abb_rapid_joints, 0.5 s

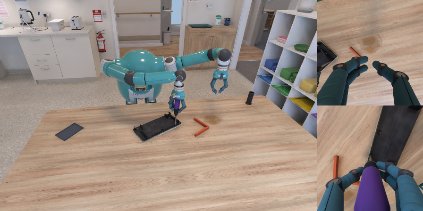R joints 128 0 -62 47 84 -101 -152, 475 209 901, 1 -2 -100, -70 -72 1, 24, tips 0 -21 144, 12 21 145, -12 20 146. L joints 100 108 -53 95 -73 105 92, 439 480 1001, 0 1 -100, 27 96 1, 10, tips 0 14 146, 12 -12 146, -12 -13 147. Torso joints 358. Base. Camera 1442 -44 1586, -83 12 -55, 14 99 0
T_ROB_R: MoveAbsJ [128.2,-0.1,-62.4,46.9,84.2,-101.2,-151.8], vmax, fine, tool0;
T_ROB_R: g_MoveTo 24.4;
T_ROB_R: Set_thumb [0.0,-20.6,143.8];
T_ROB_R: Set_index [11.5,21.4,145.3];
T_ROB_R: Set_middle [-11.5,20.4,145.5];
T_ROB_L: MoveAbsJ [100.0,108.4,-52.8,95.3,-72.6,105.4,91.8], vmax, fine, tool0;
T_ROB_L: g_MoveTo 9.7;
T_ROB_L: Set_thumb [0.0,14.2,145.9];
T_ROB_L: Set_index [11.5,-12.5,146.1];
T_ROB_L: Set_middle [-11.5,-12.6,146.7];
Set_torso [357.8];
Set_base [0.0,0.0,0.0];

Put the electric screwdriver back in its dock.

T_ROB_R: MoveAbsJ [125.6,5.2,-62.5,61.6,81.9,-99.4,-143.5], vmax, fine, tool0;
T_ROB_R: g_MoveTo 9.6;
T_ROB_R: Set_thumb [0.0,7.9,130.0];
T_ROB_R: Set_index [11.5,-1.5,136.5];
T_ROB_R: Set_middle [-11.5,-1.9,136.9];
T_ROB_L: MoveAbsJ [100.0,108.3,-52.8,95.3,-72.6,105.5,91.8], vmax, fine, tool0;
T_ROB_L: g_MoveTo 9.4;
T_ROB_L: Set_thumb [0.0,13.5,145.0];
T_ROB_L: Set_index [11.5,-12.6,146.1];
T_ROB_L: Set_middle [-11.5,-12.0,146.7];
Set_base [0.0,-0.1,0.0];
